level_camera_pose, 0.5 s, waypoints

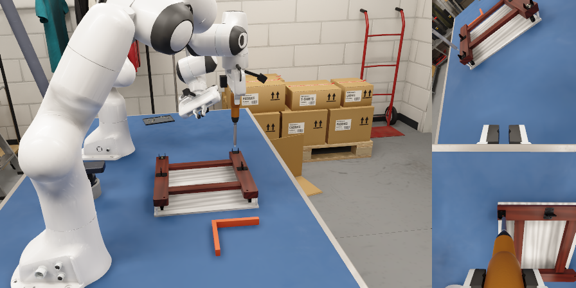R 57 356 1272, 0 100 0, 12 0 -99, 35. L -82 502 1555, 9 52 -85, -85 48 20, 9. Camera 618, -1 38 93, 100 3 0
R514589568500600500512500401035 L479625639509552415415548520009

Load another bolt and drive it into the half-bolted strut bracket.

R514591568500600502511502401000 L471629666507575434433552552009
